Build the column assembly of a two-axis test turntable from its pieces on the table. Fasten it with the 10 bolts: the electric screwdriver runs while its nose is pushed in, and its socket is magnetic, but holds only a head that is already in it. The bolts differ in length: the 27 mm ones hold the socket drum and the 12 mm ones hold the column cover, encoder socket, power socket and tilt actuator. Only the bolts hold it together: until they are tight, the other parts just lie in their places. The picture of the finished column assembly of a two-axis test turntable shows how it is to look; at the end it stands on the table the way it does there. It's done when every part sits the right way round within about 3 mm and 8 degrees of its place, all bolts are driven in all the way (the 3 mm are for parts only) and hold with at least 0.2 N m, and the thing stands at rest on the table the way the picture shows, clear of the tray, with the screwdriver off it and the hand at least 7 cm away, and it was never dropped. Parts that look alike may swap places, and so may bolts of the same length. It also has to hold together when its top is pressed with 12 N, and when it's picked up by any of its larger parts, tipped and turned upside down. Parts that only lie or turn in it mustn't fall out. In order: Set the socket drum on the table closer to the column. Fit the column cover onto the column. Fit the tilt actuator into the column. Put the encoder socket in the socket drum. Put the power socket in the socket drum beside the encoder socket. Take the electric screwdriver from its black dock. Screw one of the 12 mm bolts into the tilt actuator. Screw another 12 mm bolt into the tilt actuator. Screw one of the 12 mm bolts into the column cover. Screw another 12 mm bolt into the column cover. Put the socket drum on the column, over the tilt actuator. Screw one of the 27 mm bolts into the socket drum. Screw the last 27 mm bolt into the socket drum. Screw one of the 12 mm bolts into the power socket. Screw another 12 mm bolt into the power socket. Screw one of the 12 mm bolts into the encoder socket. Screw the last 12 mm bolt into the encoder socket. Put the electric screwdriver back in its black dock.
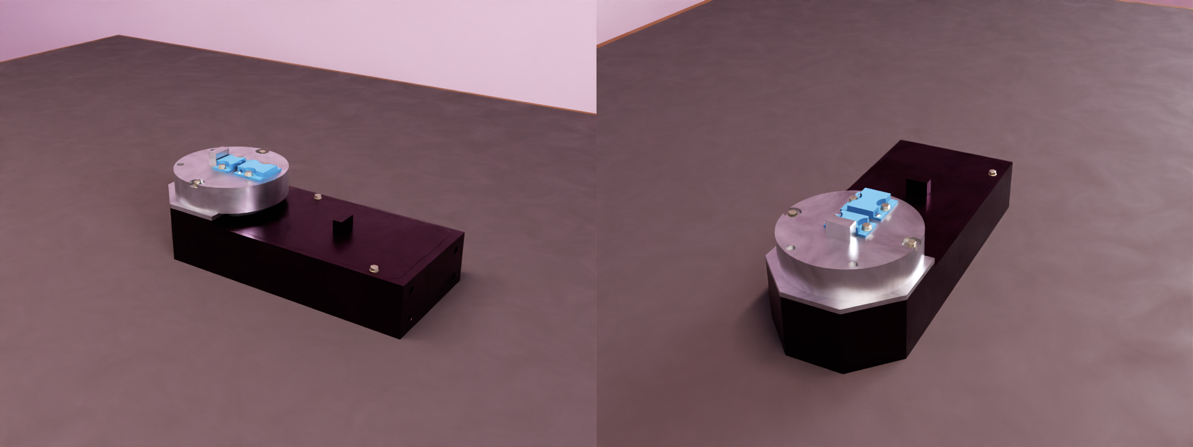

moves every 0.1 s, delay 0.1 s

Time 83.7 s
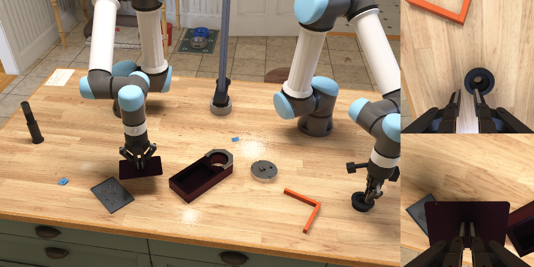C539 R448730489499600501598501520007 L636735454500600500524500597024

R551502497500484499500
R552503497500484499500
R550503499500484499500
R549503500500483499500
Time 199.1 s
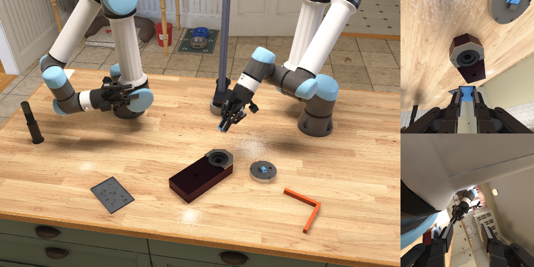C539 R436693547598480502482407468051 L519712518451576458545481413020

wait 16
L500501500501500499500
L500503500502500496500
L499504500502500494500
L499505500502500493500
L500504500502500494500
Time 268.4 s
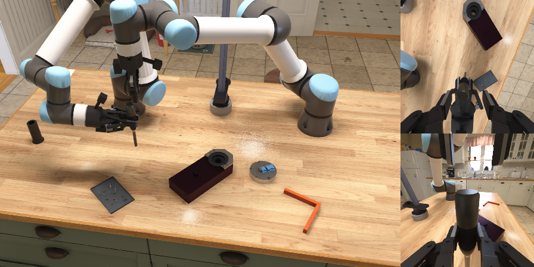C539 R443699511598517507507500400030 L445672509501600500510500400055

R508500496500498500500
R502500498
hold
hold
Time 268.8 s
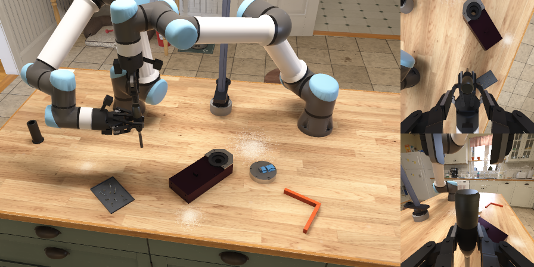C539 R446699509598517510510500401030 L446672509501600500510500400055

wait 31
L500502500
L499506500
L499513500
L498522499
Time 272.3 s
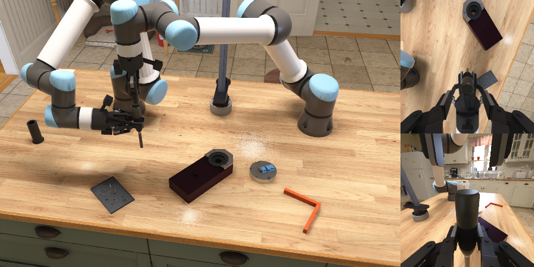C539 R446699509598517510510500401030 L446673509501600500510500400055

L498525499
L499524499
L499520500
L499514500
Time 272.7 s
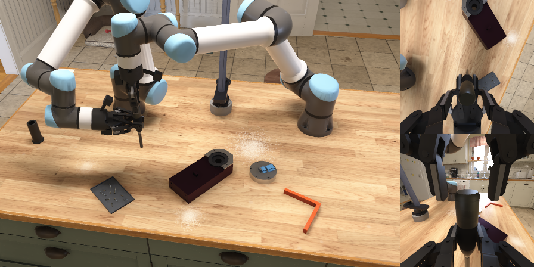C539 R446699509598517510510500401030 L445683509501600500510500400055

L499509500
hold
hold
hold
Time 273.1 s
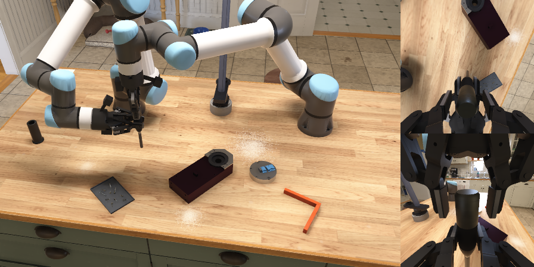C539 R446699509598517510510500401030 L445688509501600500510500400055

L500500500500500500460
L500500500500500500460
L500500500500500500460
L500500500500500500469
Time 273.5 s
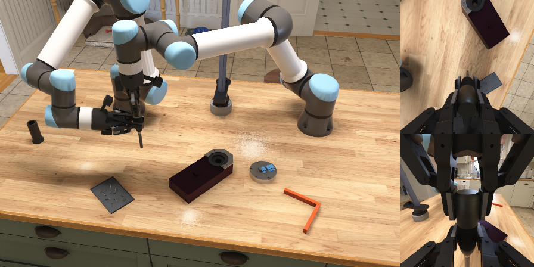C539 R446699509598517510510500401030 L444687509501600500510500400030

hold
hold
hold
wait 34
R500500500500500500522
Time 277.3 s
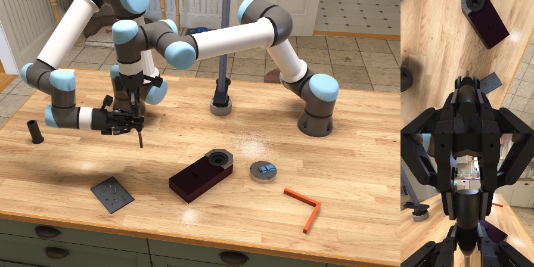C539 R446699509598517510510500401030 L444687509501600500510500400030

hold
hold
hold
R497499500 L502498500
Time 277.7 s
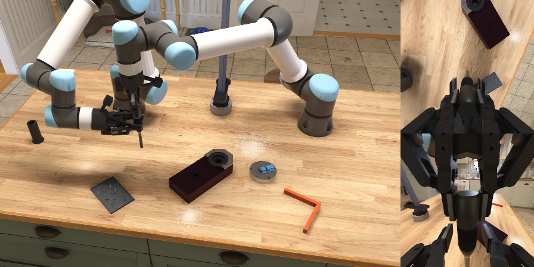C539 R446699509598517510510500401052 L445688509501600500510500400030

R491498500 L507497500
R483498499500500501500 L516494501500501500500
R476498497501499502500 L527490504500503500500
R474503492505496506491 L536487507500503500500
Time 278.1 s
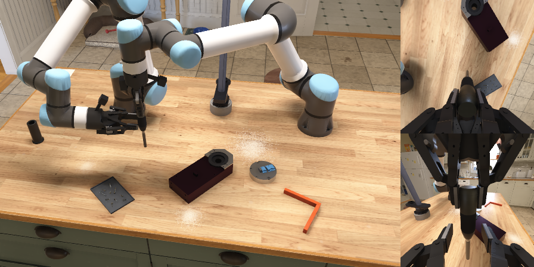C539 R441698509598518510510501401052 L450686509501600500508500400030

R478515486510491514500 L540485507500503500500
R485526481514489522480 L540485505500503500500
R491534477515490530500 L538486503500503500500
R495538476514493535492 L531489502500503499500
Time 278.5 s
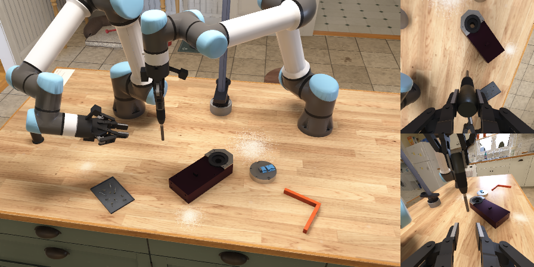C539 R432706502588539527520521404032 L467680512499600500504500400030

R496538475511498537500 L521493502500502499500
R496538474507503539495 L513496501
R494537474502508539500
R493536473498513539496
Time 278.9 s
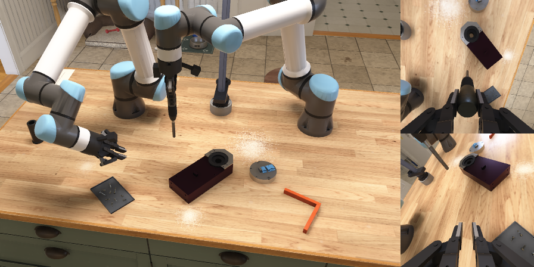C539 R430723491556574537503543410017 L475678512500600500501500400030

R494535473493517537500
R496534475489520534497
R496533476485522530500
R496528479484521524500
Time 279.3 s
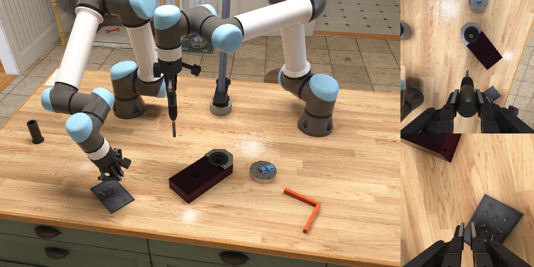C539 R427738480519596519460525412010 L475678512500600500501500400030

R498520485486516516500
R500512491490509510500
R501505497495504505500
R501501500
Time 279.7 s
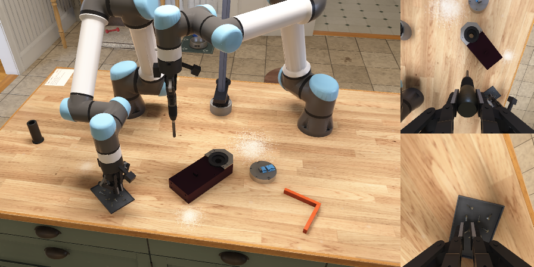C539 R426746474500600501441501419010 L475678512500600500501500400030

hold
hold
hold
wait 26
R500504500500501500500
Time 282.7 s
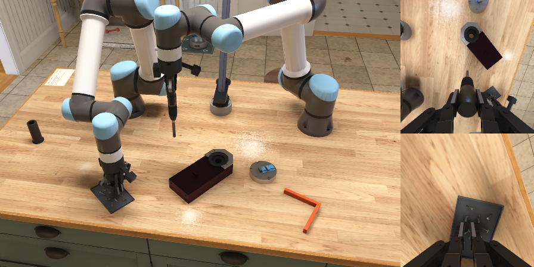C539 R426746474500600500440500420010 L475678512500600500501500400030

R501508500500502500500
R501510501500502500500
R500509501500502500500
R500507500
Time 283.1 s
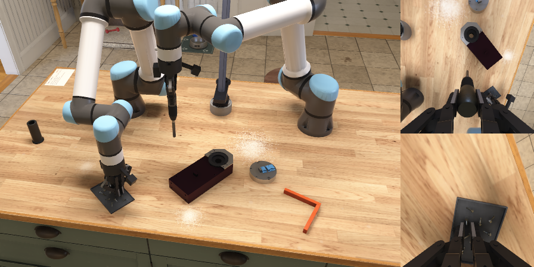C539 R427749474500600500438500421010 L475678512500600500501500400030

R500505500
R500503501
hold
hold
